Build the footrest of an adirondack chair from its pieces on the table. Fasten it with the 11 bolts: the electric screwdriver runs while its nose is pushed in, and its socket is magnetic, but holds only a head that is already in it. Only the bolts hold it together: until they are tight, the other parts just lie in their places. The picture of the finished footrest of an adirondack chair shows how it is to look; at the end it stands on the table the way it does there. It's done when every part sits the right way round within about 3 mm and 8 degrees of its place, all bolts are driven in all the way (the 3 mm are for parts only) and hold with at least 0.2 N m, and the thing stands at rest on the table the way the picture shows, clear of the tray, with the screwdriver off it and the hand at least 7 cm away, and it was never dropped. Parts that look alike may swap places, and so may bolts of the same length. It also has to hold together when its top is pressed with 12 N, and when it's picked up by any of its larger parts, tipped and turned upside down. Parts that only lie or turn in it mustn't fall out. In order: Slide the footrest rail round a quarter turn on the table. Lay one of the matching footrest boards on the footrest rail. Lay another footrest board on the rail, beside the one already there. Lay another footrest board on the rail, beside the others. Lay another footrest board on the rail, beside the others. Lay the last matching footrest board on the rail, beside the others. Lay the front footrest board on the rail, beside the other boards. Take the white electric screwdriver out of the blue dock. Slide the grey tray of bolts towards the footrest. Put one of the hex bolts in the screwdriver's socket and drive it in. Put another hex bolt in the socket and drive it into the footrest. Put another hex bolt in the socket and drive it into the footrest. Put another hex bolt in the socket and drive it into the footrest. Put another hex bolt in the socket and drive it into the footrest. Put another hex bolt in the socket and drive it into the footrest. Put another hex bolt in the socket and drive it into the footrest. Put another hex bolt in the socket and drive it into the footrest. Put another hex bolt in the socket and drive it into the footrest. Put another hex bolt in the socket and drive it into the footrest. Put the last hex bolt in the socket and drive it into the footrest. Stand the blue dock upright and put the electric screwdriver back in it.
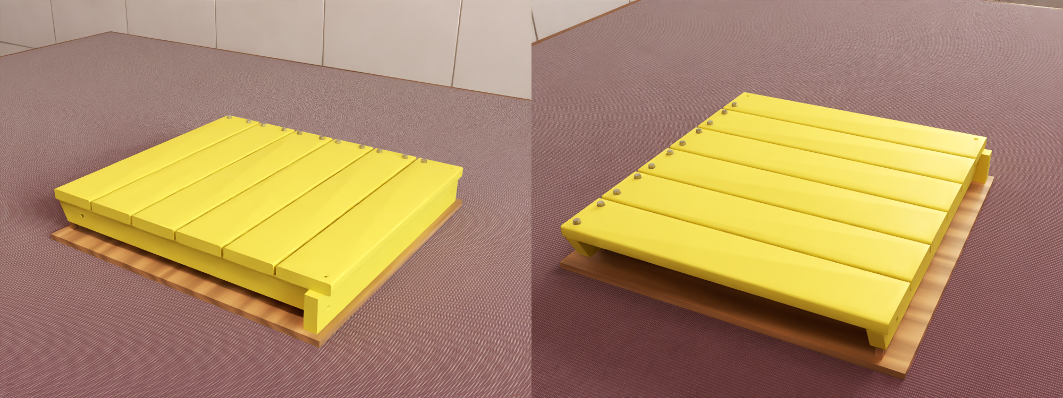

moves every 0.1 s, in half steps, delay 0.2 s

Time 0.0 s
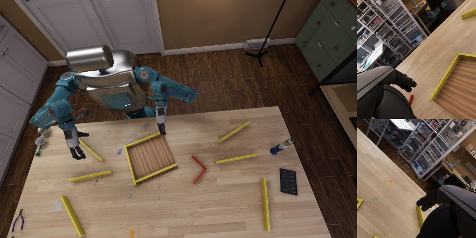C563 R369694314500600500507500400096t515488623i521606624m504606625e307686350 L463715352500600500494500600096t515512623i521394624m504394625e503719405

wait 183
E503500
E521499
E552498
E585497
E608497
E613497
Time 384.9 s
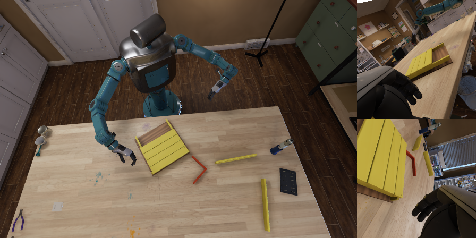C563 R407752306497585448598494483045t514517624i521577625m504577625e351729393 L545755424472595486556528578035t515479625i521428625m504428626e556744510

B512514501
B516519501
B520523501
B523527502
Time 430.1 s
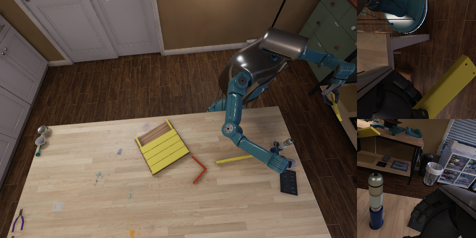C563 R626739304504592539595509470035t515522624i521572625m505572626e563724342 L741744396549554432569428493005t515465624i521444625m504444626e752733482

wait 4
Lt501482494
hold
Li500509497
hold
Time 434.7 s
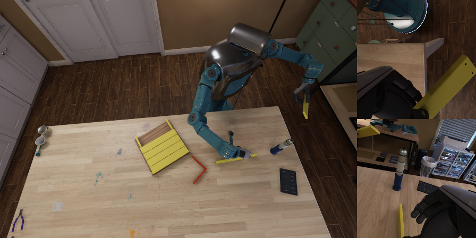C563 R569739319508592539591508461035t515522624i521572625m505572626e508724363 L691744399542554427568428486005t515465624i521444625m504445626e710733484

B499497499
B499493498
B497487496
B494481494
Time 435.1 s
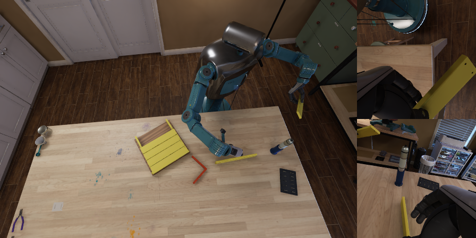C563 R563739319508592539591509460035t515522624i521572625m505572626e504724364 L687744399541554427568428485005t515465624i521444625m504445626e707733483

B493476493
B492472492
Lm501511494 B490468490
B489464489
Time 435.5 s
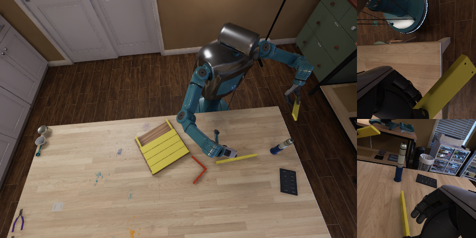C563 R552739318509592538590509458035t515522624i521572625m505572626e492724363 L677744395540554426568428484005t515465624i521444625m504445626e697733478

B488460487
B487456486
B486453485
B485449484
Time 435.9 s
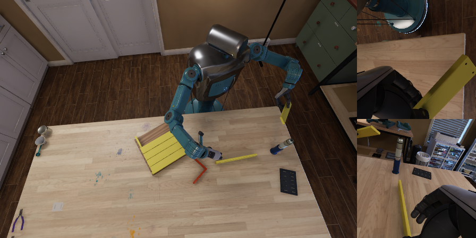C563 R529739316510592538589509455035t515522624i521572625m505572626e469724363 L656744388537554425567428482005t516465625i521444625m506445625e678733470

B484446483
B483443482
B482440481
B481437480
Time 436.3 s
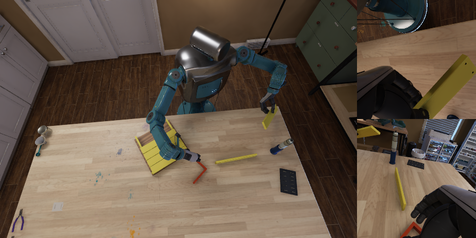C563 R492739313513592537586509450035t515522624i521572625m505572626e439724364 L624744379533554423566428478005t516465625i521444625m506445625e653733460

B480435480
B480434479
B479432479
Lm499511494 B479431478
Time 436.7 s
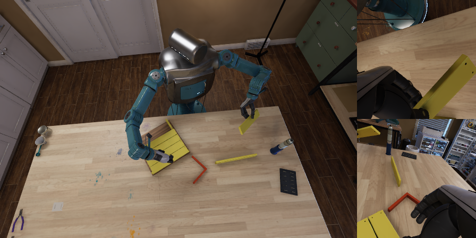C563 R452739314515592537583509444035t515522624i521572625m505572626e402724368 L588744371528554421564428474005t516465625i521444625m506445625e622733450

B479430478
B479429478
B478429478
Lm501510495 B478430478
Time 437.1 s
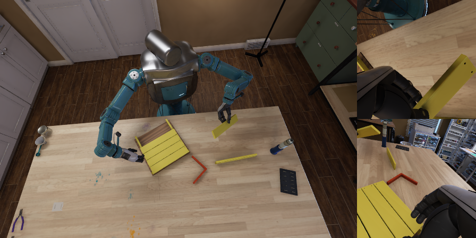C563 R415739316517592536579509440035t515522624i521572625m505572626e363724374 L553744365523554419563428470005t516465625i521444625m504445625e588733441

B479430478
B479430478
B479431478
B480433479
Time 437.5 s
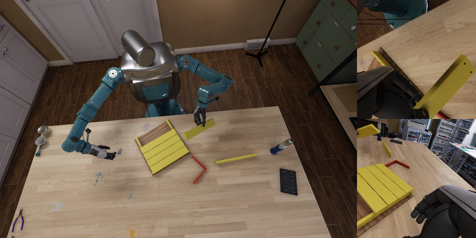C563 R372739322519592534575509434035t515522624i521572625m505572626e324724383 L513744361518554418561428466005t516465625i521444625m504445625e553733434

B480435479
Lt501482493 B481437480
B482439481
B482442482
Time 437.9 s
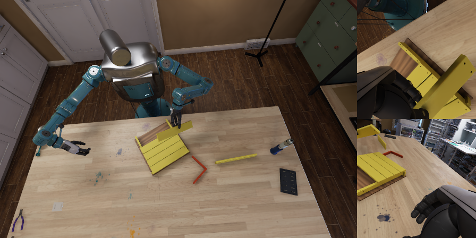C563 R331739329522592533571509430035t515522624i521572625m505572626e288724394 L475744360513554417558428462005t516465625i521444625m504445625e520733430

B483445482
Lt500482494 B484448483
B486451485
B487455486
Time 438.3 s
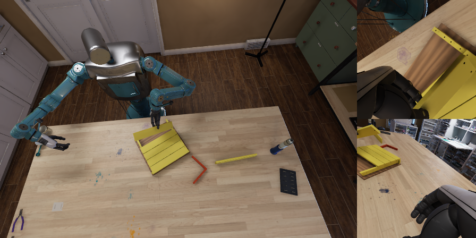C563 R297739339524592532567509426035t515522624i521572625m505572626e258724405 L442744361508554416556428459005t516465624i521444625m504445625e492733429

B488459487
B489462488
Lt501481493 B490466490
B492471491
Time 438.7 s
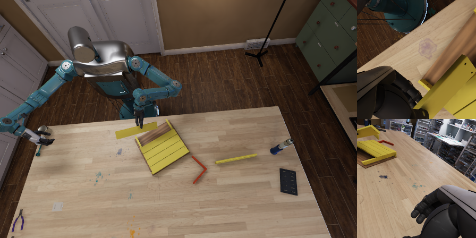C563 R271739347525592531563509423035t515522624i521572625m505572626e236724414 L417744363504554416554428456005t515465625i521444625m504445625e470733428

B493476492
B494481494
B496485495
B497490497
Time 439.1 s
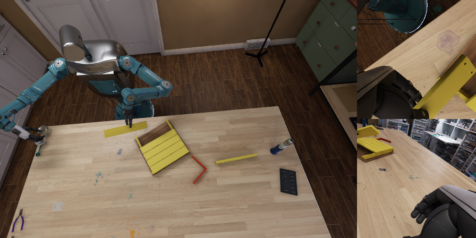C563 R255739352526592530561509421035t515522624i521572625m505572626e223724420 L401744364502554416553428455005t515465625i521444625m504445625e458733429

B498495498
hold
hold
hold
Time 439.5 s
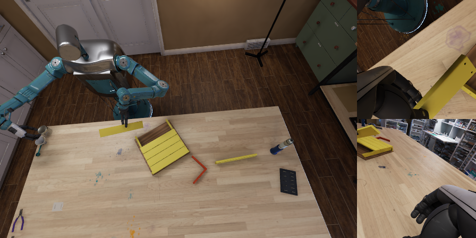C563 R250739354526592530561509421035t515522624i521572625m505572626e220724422 L396744365501554416553428454005t515465625i521444625m504445625e455733429

hold
hold
hold
hold
Lt500481493
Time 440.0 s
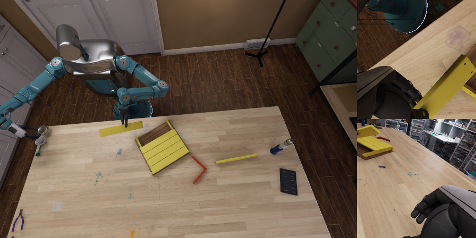C563 R250739354526592530561509421035t515522624i521572625m505572626e220724422 L397744365501554416553428454005t515465625i521444625m504445625e455733429

hold
hold
L500500500
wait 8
E508499
E527499
E553498
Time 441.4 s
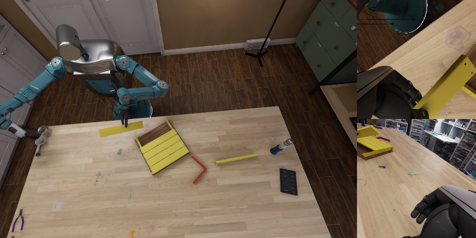C563 R250739354526592530561509421035t515522624i521572625m505572626e220724422 L397744365501554416553428454005t515465624i521444625m504445625e455733429

E581498
E607497
E630497
E649496
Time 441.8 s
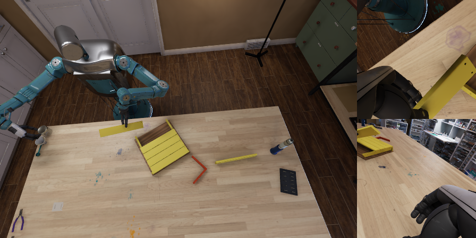C563 R250739354526592530561509421035t515522624i521572625m505572626e220724422 L397744365501554416553428454005t515465624i521444625m504445625e455733429

E662496
E669496
E671496
E666496
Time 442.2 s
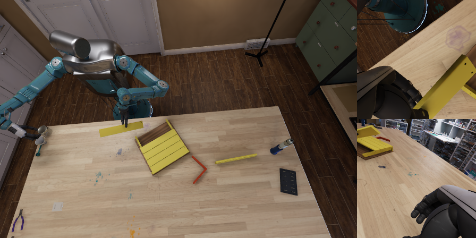C563 R250739354526592530561509421035t515522624i521572625m505572626e220724422 L397744365501554416553428454005t515465624i521444625m504445625e455733429

E655496
E639496
E618497
E593498
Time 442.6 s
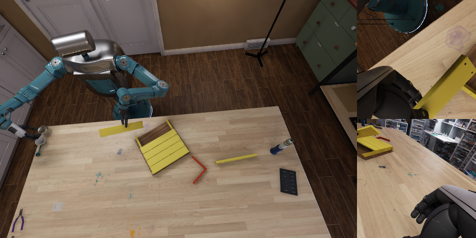C563 R250739354526592530561509421035t515522624i521572625m505572626e220724422 L397744365501554416553428454005t515465624i521444625m504445625e455733429

E564498
hold
hold
hold
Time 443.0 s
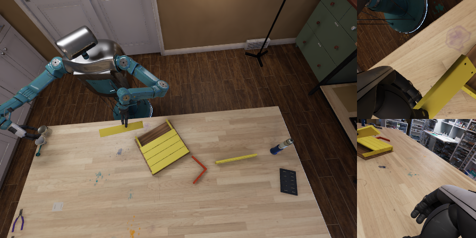C563 R250739354526592530561509421035t515522624i521572625m505572626e220724422 L397744365501554416553428454005t515465624i521444625m504445625e455733429

hold
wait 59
L501500502
L508504501500500497500
L518508500499498493500
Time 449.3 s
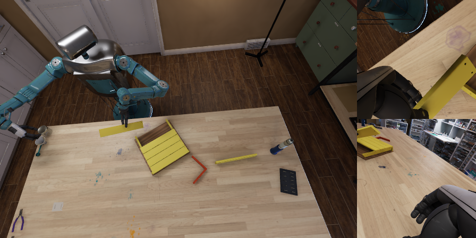C563 R250739354526592530561509421035t515522624i521572625m505572626e220724422 L397744365501554416553428454005t515465624i521444625m504445625e455733429

L535514501498496488500
L552520503497494484500
L569528504495492478500
L580534505495490473500
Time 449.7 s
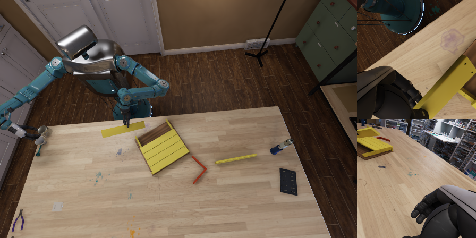C563 R250739354526592530561509421035t515522624i521572625m505572626e220724422 L402747365506553416549425456005t515465624i521444625m504445625e458732433

L589538506495490470500
L593540505494490468500
L593540505494490468500t501481493
L589540503494490471500
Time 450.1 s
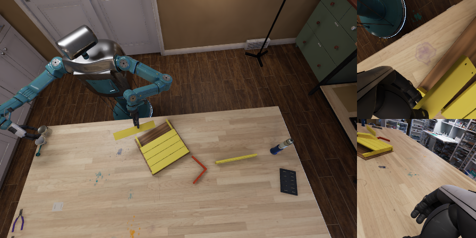C563 R250739354526592530561509421035t515522624i521572625m505572626e220724422 L423755366524546415533413463005t515465624i521444625m504445625e464727444

L578542502495492475500
L564544504497492481500
L545542504498494486500
L528536502498496491500
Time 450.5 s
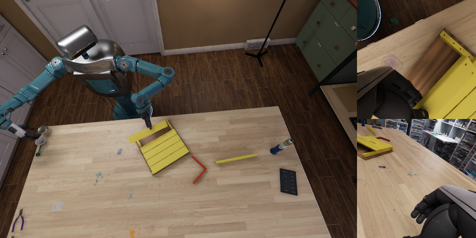C563 R250739354526592530561509421035t515522624i521572625m505572626e220724422 L438762366536538415520408467005t515465624i521444625m504445625e467723452

L513526502
L504518502
L498510501
L497504500500500500500
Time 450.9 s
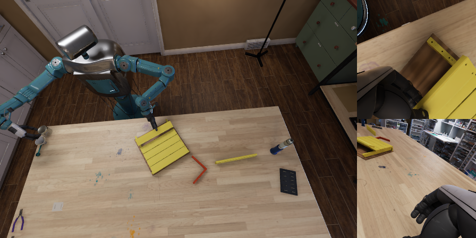C563 R250739354526592530561509421035t515522624i521572625m505572626e220724422 L444769367540535415516406468005t515465624i521444625m504445625e468723453

hold
hold
hold
hold
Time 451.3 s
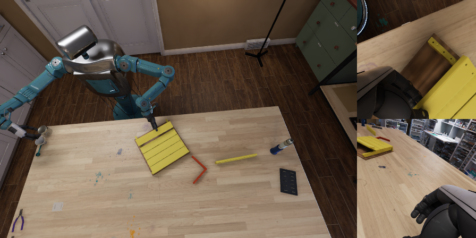C563 R250739354526592530561509421035t515522624i521572625m505572626e220724422 L444770367540535416516407468005t515465624i521444625m504445625e468723453

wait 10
Lm501511494
hold
hold
hold
hold
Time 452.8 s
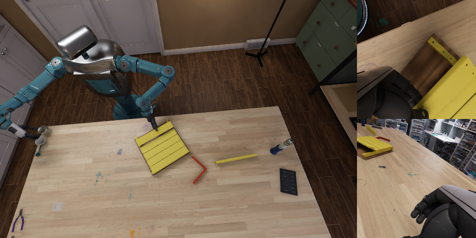C563 R250739354526592530561509421035t515522624i521572625m505572626e220724422 L444770367540535416516407468005t515465624i521444625m505445625e468723453

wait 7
Lt502481493
hold
hold
hold
hold
hold
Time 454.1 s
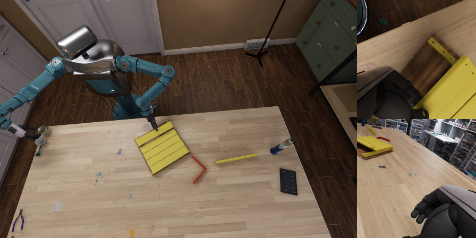C563 R250739354526592530561509421035t515522624i521572625m505572626e220724422 L444770367540535416516407468005t515465625i521444625m505445625e468723453

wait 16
L500502500
L502506499
L502514499
L502520496500498500500
L502520496m500510495
L502520499
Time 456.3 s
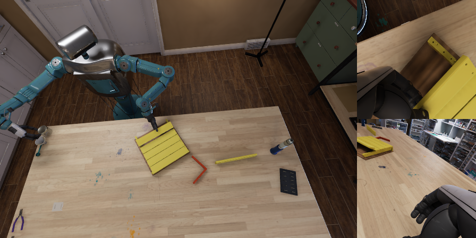C563 R250739354526592530561509421035t515522624i521572625m505572626e220724422 L444772366540535416516407468005t515465625i521444625m505445625e467725453

L500516500
L498514501
L497512500
L498512501
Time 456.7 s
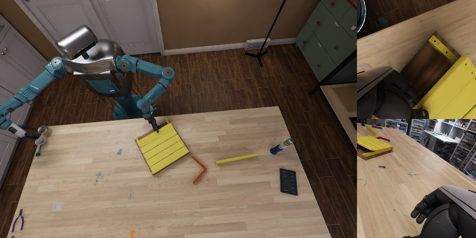C563 R250739354526592530561509421035t515522624i521572625m505572626e220724422 L444776366541536416516407468005t515465625i521444625m504445625e467726453

L498512501
L498512501
L500510500m501511494
L498508501t502482494
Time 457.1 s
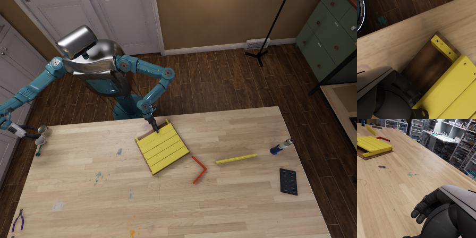C563 R250739354526592530561509421035t515522624i521572625m505572626e220724422 L444778366541535416516406469005t515464624i521444625m504444626e467727453

Lm500512493
hold
hold
L500506500
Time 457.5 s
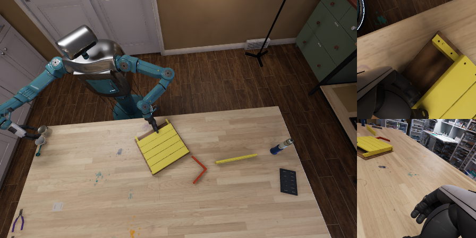C563 R250739354526592530561509421035t515522624i521572625m505572626e220724422 L444779366541535416516406469005t515464624i521444625m504444626e467727453

hold
hold
hold
hold
hold
hold
Lt502482494
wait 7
Lm502513493
hold
hold
Lm500512493
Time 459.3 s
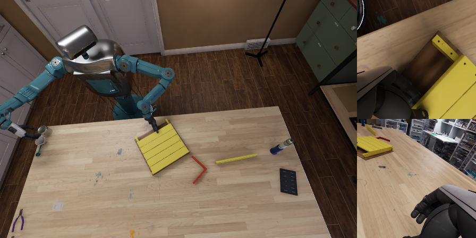C563 R250739354526592530561509421035t515522624i521572625m505572626e220724422 L444779366541534416516406469005t515465624i521444625m505444626e467727453

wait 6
Lm499513493
Lt502482494
hold
hold
hold
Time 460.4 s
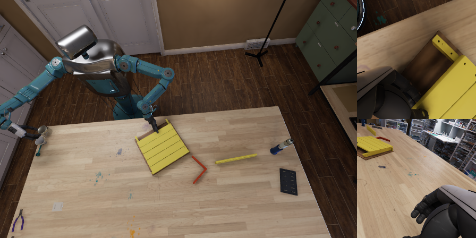C563 R250739354526592530561509421035t515522624i521572625m505572626e220724422 L444779366541535416516406469006t514465624i521444625m503444626e467727453

hold
hold
hold
hold
hold
hold
hold
Lt503483494
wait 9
Lt501491497i500505498m501507496
L500502500t500499500i500501500m500501500
Lt500501500i500499500m500499500
L500500500t500501500i500498500m500498500
Lt500501500i500498500m500498500
Lt500502500i500497500m500497500
L500498503t501504500i500494500m500493499
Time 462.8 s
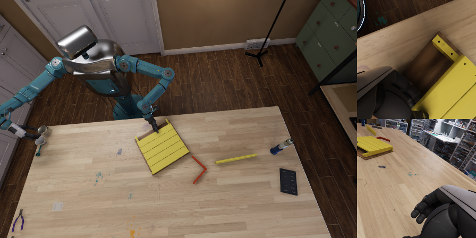C563 R250739354526592530561509421035t515522624i521572625m505572626e220724422 L444779366541535416516406468011t514468624i521442626m502442626e467727453

L495498507t501503500i500495500m501495499
L492498515t501500500i500497500
L487498524t500499500m501500500
L482488531t500504500i500496500m501496500
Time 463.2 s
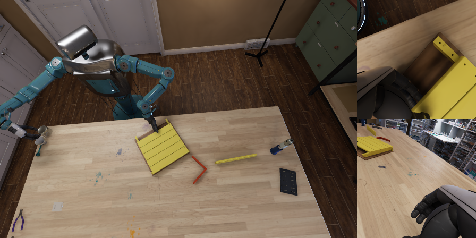C563 R250739354526592530561509421035t515522624i521572625m505572626e220724422 L443779368541536416516407468019t515471625i521436626m503436625e467727453

L479474534t500510500i500490500m501490500
L479456534t500513500i500488500m500488500
L479436531t500509500
L481426530
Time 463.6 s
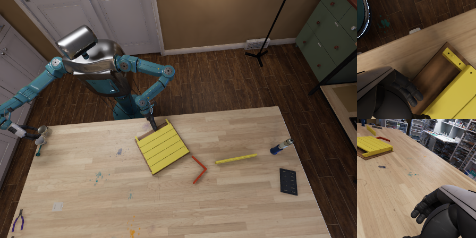C563 R250739354526592530561509421035t515522624i521572625m505572626e220724422 L439773375541535416516407468036t515479625i521427626m504427625e468722455

L484426527
L487438522
L493456514
L497476505
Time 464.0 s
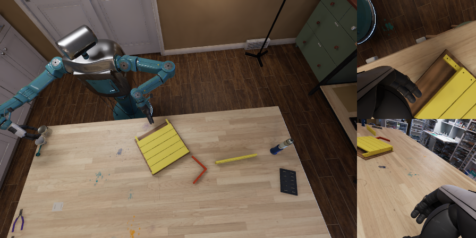C563 R250739354526592530561509421035t515522624i521572625m505572626e220724422 L435759381541536416516407468044t515483625i521424626m504424625e470715457

L498490501
hold
hold
hold
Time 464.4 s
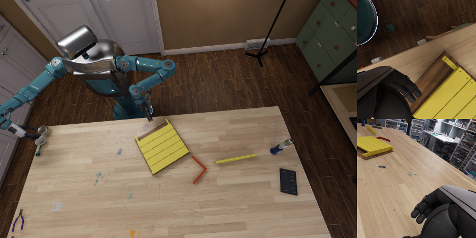C563 R250739354526592530561509421035t515522624i521572625m505572626e220724422 L435755381541536416516407468044t515483625i521424626m504424625e470714457

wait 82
B502504501
B505512503
B509521506
L504502499 B512530508
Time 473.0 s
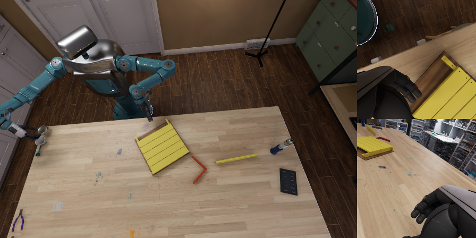C563 R252739353526592530561508421035t515522624i521572625m505572626e222724420 L437755381541535416516406468044t515483625i521424626m504424625e472714456

B515537510
B518544512
B521550515
B523556516
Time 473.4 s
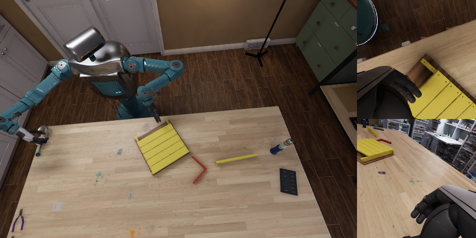C563 R272739344525592531563509423035t515522624i521572625m505572626e240724410 L456755377544535417517406469044t515483625i521424626m504424625e488714454

B524560516
B525562517
B525562518
B525562518
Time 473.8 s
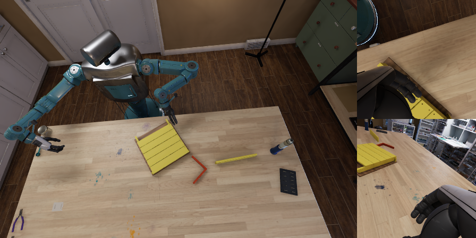C563 R306739330523592532567509426035t515522624i521572625m505572626e270724394 L488755373548536420519407470044t515483625i521424626m504424625e516714451

B525561517
B524559516
B522555515
B520549514
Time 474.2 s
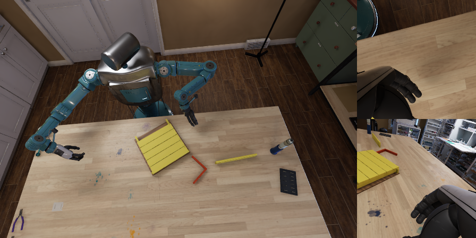C563 R342739317521592533571509430035t515522624i521572625m505572626e303724380 L521756370552536422520407471044t515483625i521424626m504424625e545714449

B518543512
B515536510
B511528508
B508519505
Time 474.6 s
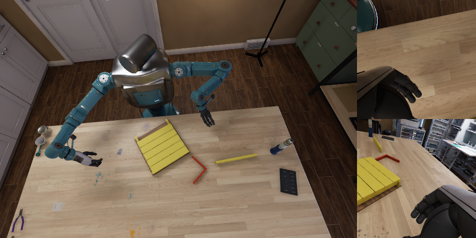C563 R368739309520592534573509433035t515522624i521572625m505572626e326724370 L545756368555536424522407472044t515483625i521424626m504424625e566714449

B505511503
hold
hold
hold
